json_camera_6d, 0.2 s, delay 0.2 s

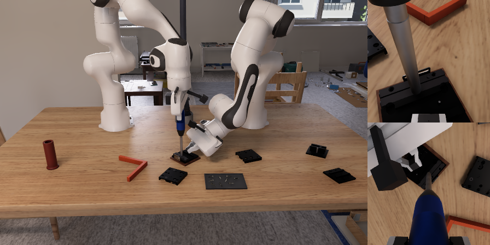R -13 -32 1181, 3 91 41, -14 41 -90, 35. L 24 113 1276, -81 57 -12, -37 -35 86, 0. Camera 631, 0 -92 -38
{"right": {"position": [-0.013, -0.032, 1.181], "rotation": [0.990, 0.029, -0.137, -0.137, 0.408, -0.903], "gripper": 0.035}, "left": {"position": [0.024, 0.113, 1.276], "rotation": [-0.452, -0.741, -0.497, -0.370, -0.352, 0.860], "gripper": 0.000}}

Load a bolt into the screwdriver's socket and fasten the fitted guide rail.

{"right": {"position": [-0.015, -0.030, 1.183], "rotation": [0.990, 0.038, -0.133, -0.137, 0.413, -0.901], "gripper": 0.000}, "left": {"position": [0.024, 0.116, 1.278], "rotation": [-0.457, -0.736, -0.500, -0.371, -0.354, 0.859], "gripper": 0.000}}
